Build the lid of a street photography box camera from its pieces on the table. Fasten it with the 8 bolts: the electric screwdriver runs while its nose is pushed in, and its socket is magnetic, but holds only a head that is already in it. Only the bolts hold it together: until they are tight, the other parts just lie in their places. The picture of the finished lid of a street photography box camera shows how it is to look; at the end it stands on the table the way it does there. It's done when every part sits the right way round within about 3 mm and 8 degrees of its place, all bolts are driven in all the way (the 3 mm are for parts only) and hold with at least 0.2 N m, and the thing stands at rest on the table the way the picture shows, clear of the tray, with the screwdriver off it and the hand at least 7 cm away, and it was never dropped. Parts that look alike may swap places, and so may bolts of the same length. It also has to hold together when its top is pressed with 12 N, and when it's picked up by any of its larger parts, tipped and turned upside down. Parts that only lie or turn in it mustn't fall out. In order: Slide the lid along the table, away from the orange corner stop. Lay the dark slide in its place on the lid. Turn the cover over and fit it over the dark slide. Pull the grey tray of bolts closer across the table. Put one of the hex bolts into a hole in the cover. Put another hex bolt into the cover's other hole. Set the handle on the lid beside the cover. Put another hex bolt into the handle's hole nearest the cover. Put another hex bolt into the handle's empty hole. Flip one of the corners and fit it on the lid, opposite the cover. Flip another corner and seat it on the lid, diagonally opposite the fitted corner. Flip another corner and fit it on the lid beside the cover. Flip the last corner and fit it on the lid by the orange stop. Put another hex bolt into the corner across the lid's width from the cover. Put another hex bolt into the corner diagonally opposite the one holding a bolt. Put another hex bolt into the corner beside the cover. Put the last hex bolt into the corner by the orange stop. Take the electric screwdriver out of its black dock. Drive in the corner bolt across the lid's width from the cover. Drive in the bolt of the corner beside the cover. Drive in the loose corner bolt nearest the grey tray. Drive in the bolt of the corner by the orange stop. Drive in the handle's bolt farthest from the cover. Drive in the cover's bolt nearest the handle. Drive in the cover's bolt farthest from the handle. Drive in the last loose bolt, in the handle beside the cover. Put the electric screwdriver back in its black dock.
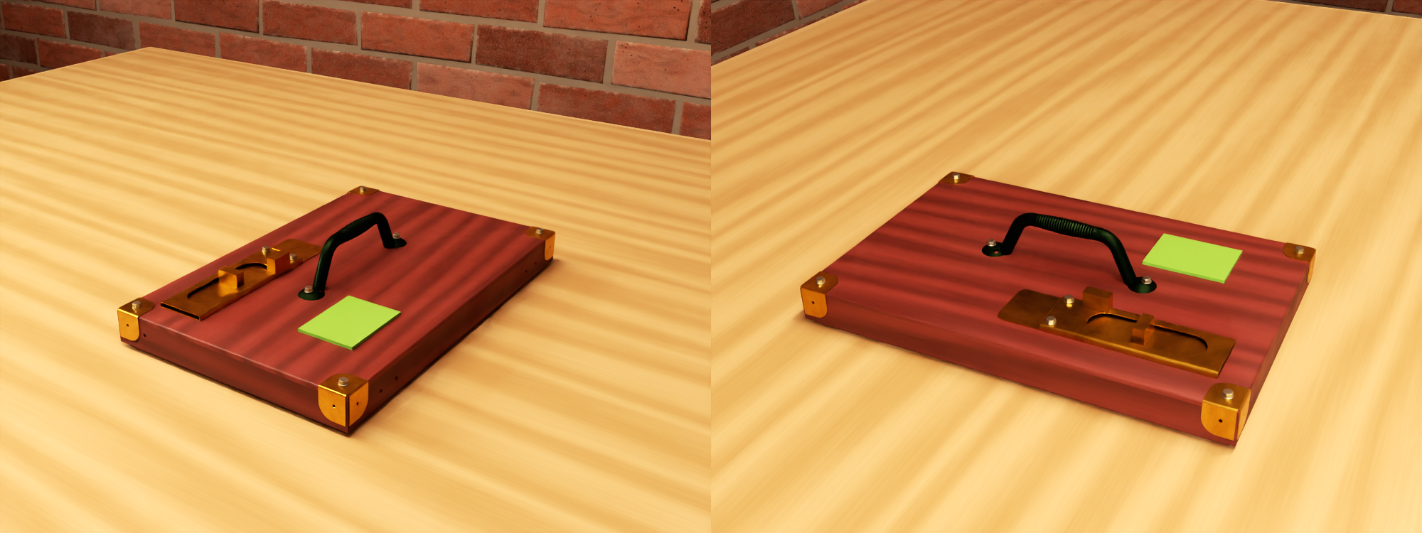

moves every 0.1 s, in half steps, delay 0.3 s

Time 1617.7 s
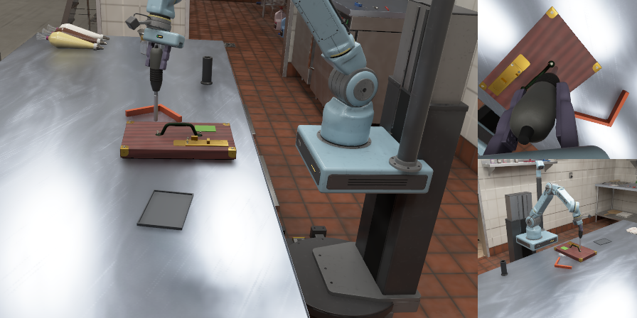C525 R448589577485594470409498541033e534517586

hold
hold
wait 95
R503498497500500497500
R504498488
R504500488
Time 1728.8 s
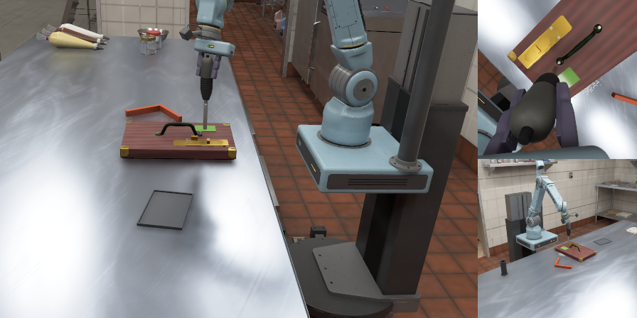C525 R482593580487594469408500539033e558502594

R494502498
R498500499498500499500
hold
hold
hold
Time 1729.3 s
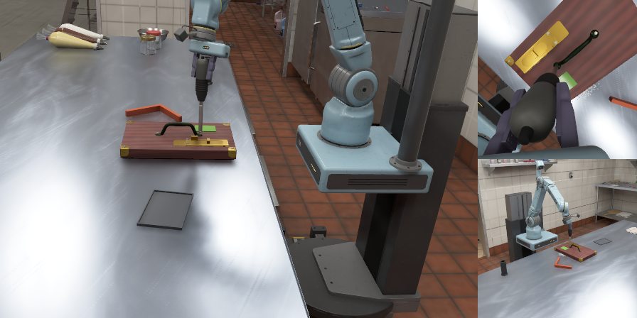C525 R479594578487594469408500539033e555504593

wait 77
R502500501
R500506503
R500508503
R499510502
R500510500
R500512500
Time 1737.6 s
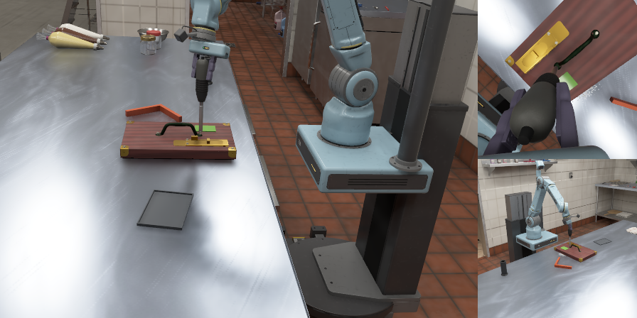C525 R479594578487594468408501539033e555504593

hold
hold
hold
R502508501
hold
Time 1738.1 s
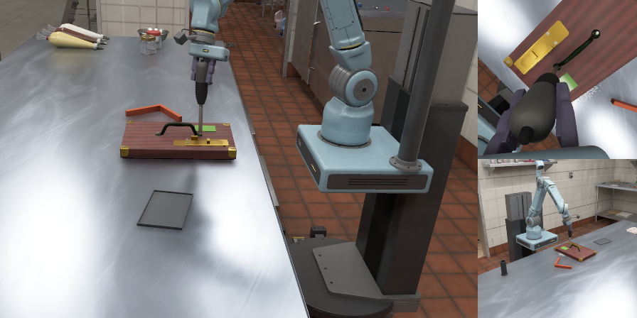C525 R479596578487594467408501539033e554504593

R500508500
R500508500
hold
R500508500
hold
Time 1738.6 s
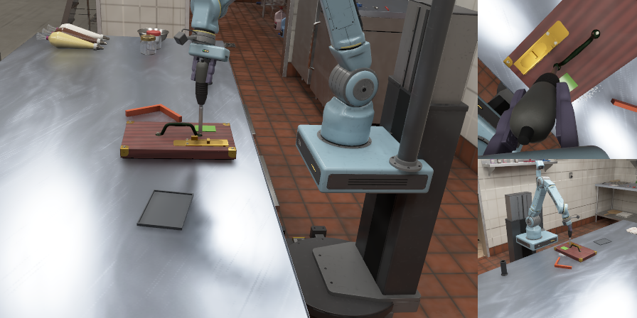C525 R479596579487594467408501539033e554504594

R500510500
hold
hold
hold
hold
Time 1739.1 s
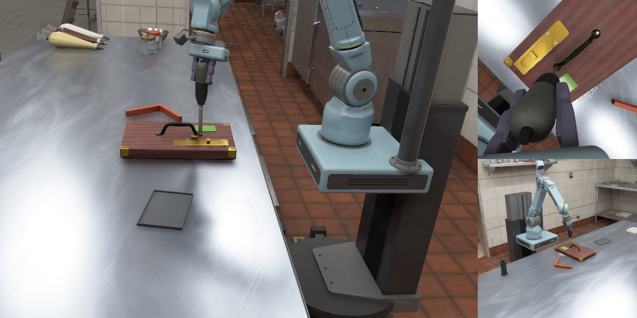C525 R479597579487594467408501539033e553504593

hold
hold
R500510500
hold
hold
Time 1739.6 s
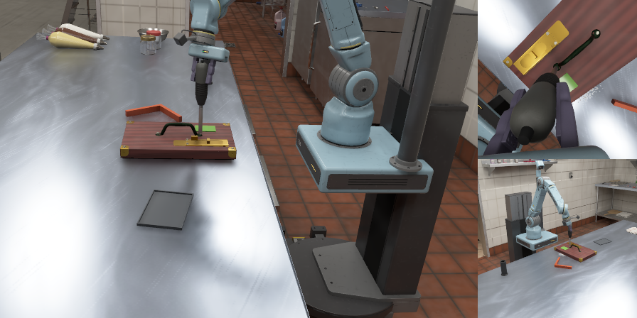C525 R479597579487594467408501539033e553504593

hold
hold
hold
hold
hold
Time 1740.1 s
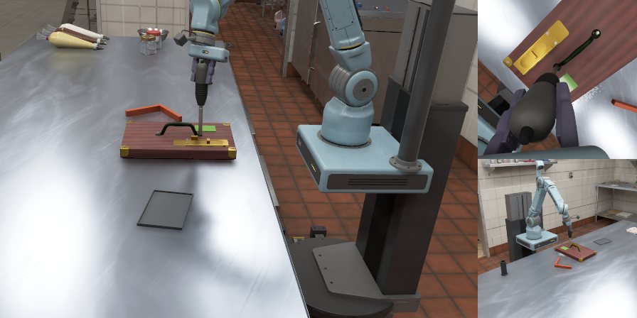C525 R479597579487594467408501539033e553504593

R500510500
hold
hold
hold
hold
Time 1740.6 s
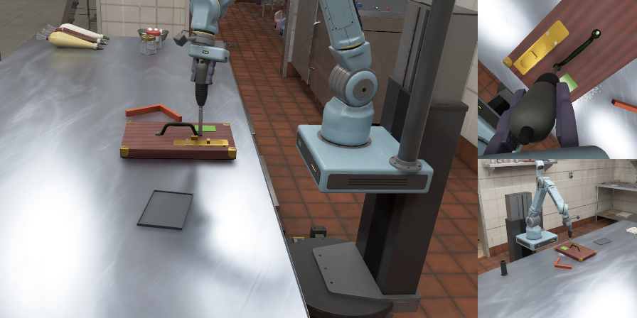C525 R479597579487594467408501539033e553504593

hold
hold
R501510498
hold
hold
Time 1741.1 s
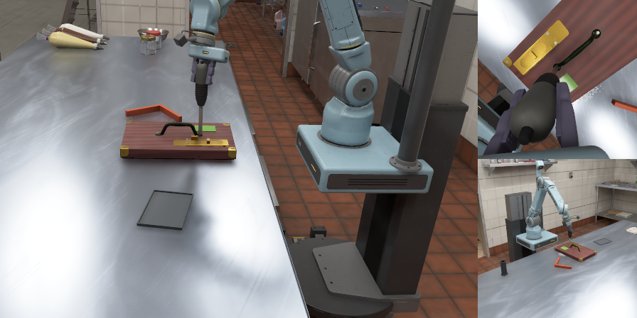C525 R479597579487594467408501539033e553505593

hold
hold
hold
hold
hold
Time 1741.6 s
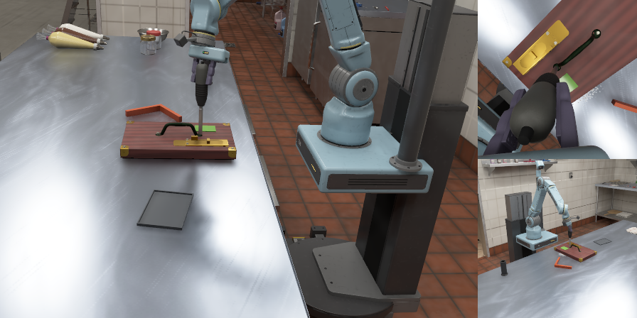C525 R479597578487594467408501538033e553504593

R500510500
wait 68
R500506503
R501502506500500500500
R501500514494500501500
R500504526487500500500
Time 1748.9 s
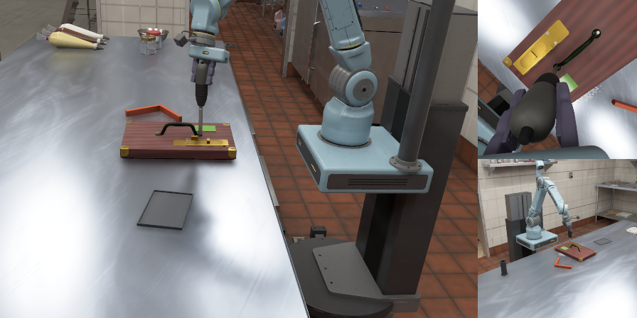C525 R479597579487594467408501539033e553504593

R499508533483500499500
R499510533483500499500
R499512530486500499500
R499514530486500499500
R499514530483500499500
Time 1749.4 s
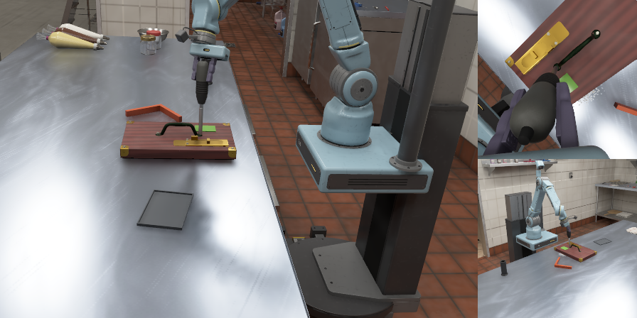C525 R479597583487589456408506539033e552505598

R500514528483500499500
R500516526486498499500
R500514523487498500500
R499514520488500498500
R499514514490500500500
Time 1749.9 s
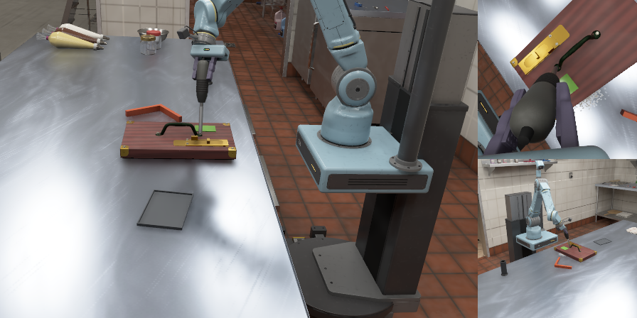C525 R479599591487578439408514537033e546507606

R498508509494500501500
R500498503500500500500
R500492500
R500484500
R500472503500502500500
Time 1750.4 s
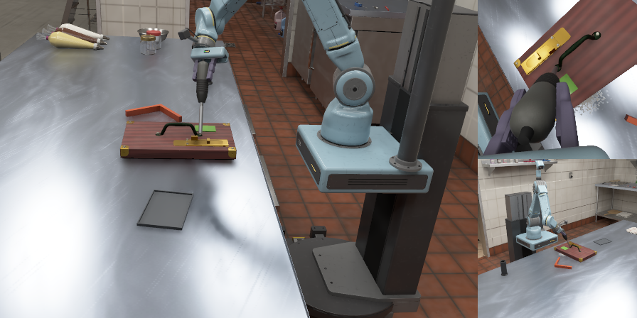C525 R478601596488569428408520534033e541511612

R501460506500504500500
R501454527504512498500
R503454559507524498500
R503458585508530499500
R500460595510530498500
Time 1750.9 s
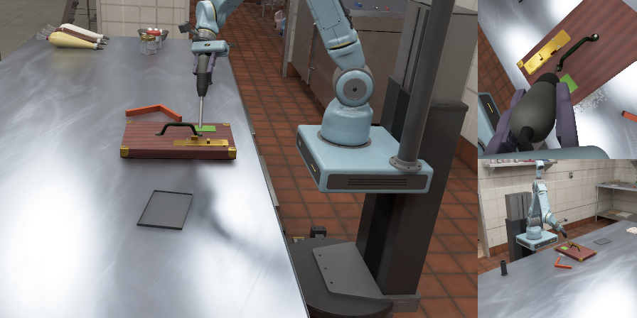C525 R478595596487570430408519536033e545508611

R499464600508530496500
R498468604508528496500
R500472605508528496500
R500474605508528496500
R500474605508526496500
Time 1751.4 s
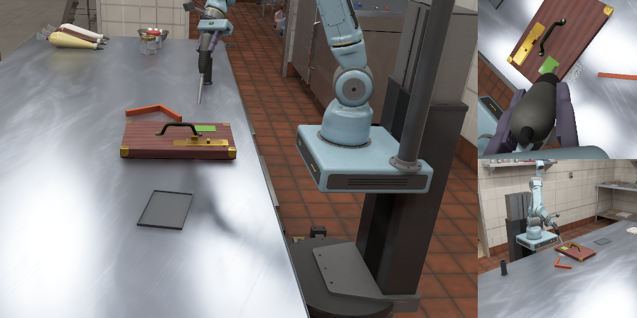C525 R479584618472576441421517559033e554504613

R497476608508526496500
R500476608508526496500
R503476608508526496500
R501476607507526495500
R497482611507526495500
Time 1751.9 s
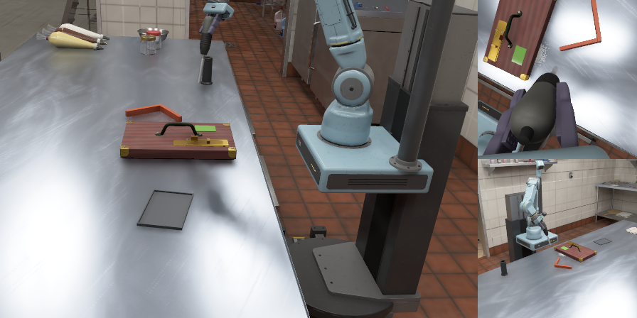C525 R479577648462581456440514578033e554505619

R497484608507526495500
R500480608508526494500
R498480607508526494500
R497484608508526494500
R498488607507526495500
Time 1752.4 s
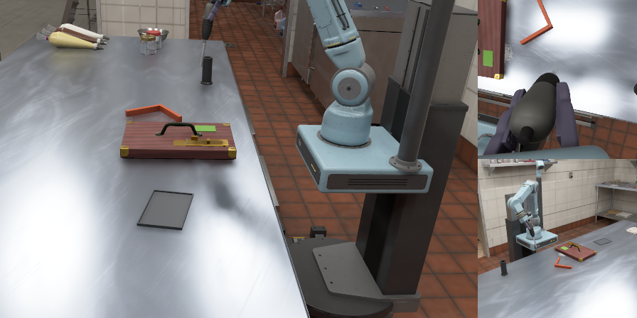C525 R479571678457586472461511592033e548510628

R497490606507528495500
R497494606506528492500
R500496608508528491500
R502502605508530491500
R501508594505530491500
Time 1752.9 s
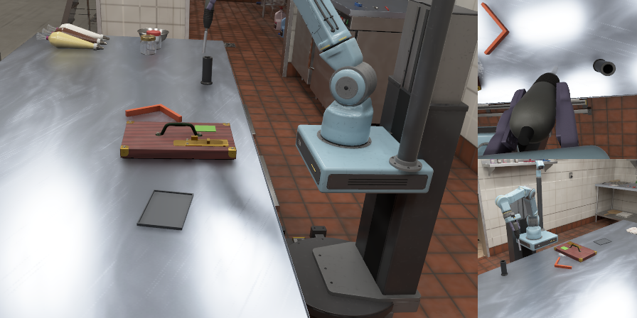C525 R478567708458590489486506599033e540520642

R499524568503526493500
R498550537504516495500
R497564507
R498566499
R501562498500500500500
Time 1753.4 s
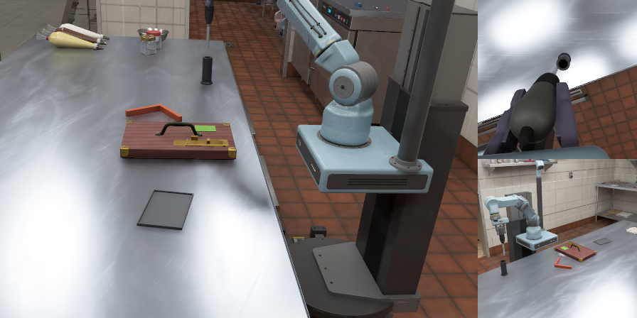C525 R479570733465594503514501599033e534538661

R501560498
R501556498
R503550500
R503544500
R500538500
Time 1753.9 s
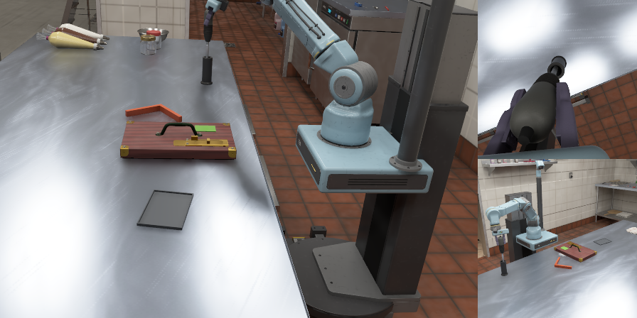C525 R478587735466594506516500599033e531539658

R500526500
R500512500
hold
hold
R501496498
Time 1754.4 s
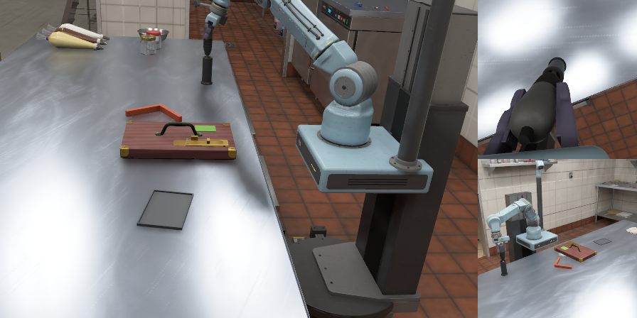C525 R479599735466594506516500599033e529541658

hold
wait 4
R500504500
R500508500
R502510501
R503510500
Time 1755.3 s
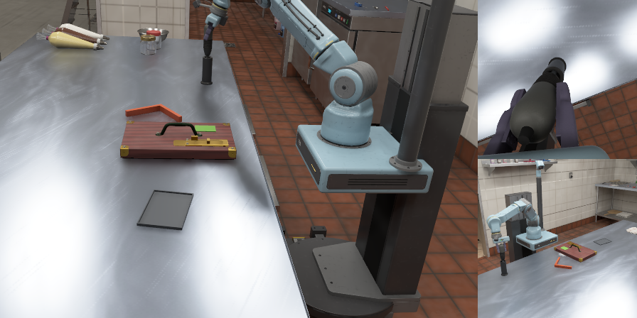C525 R479599735466594506516500599033e529541658

R503510500
R500508500
hold
hold
hold
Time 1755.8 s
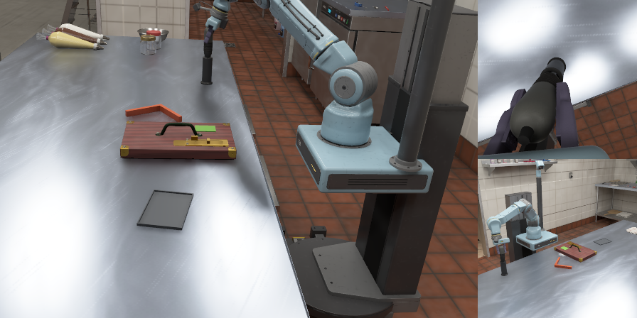C525 R479602735466594506516500599033e528542658

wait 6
R498500499500500500515
R498500499500500500512
hold
hold
R502500501
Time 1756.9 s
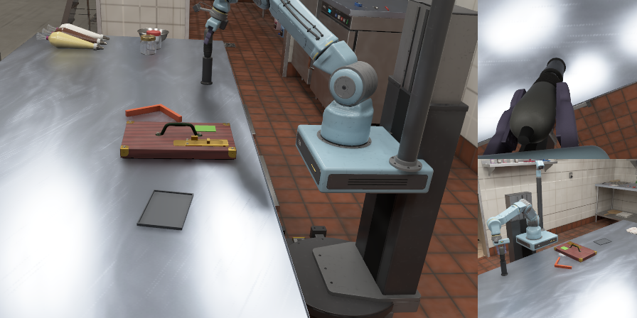C525 R479603735466594506516500599037e528542658

R503498505
R502492507
R501482506
R500468503
R502452501
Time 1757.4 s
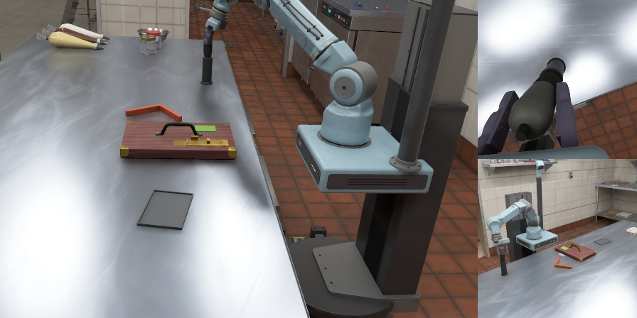C525 R479603736466594506516500599045e528542658

R500440500
R500436500
R500442500
R500458500
R500474500
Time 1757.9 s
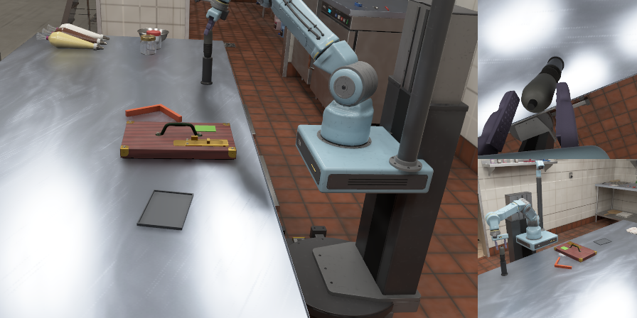C525 R479592736466594506516500599045e530541659

R498488499
hold
hold
R500500500
hold
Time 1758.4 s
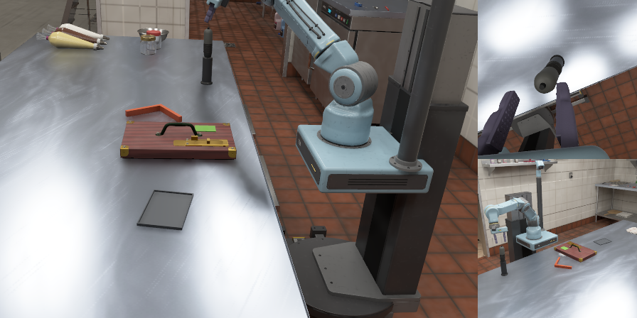C525 R479582736466594506516500599045e532540660

hold
hold
hold
hold
hold
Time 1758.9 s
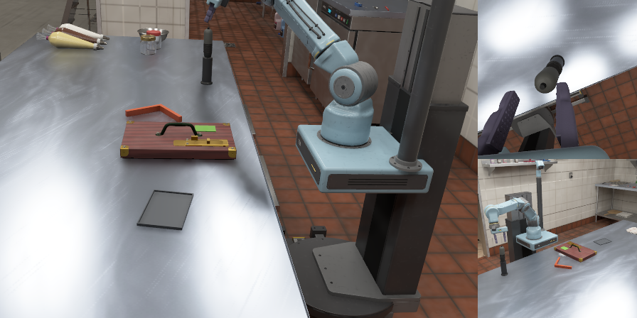C525 R479582736466594506516500599045e532540660

hold
hold
hold
hold
hold
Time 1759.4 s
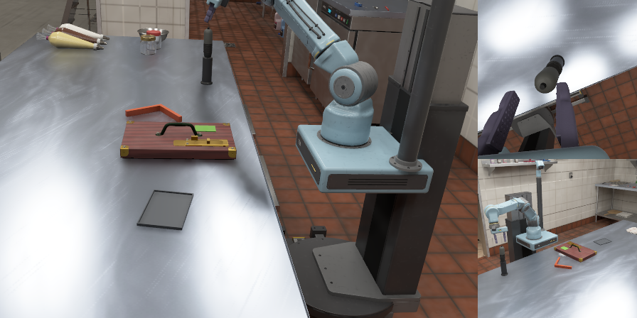C525 R479582736466594506516500599045e532540660

done
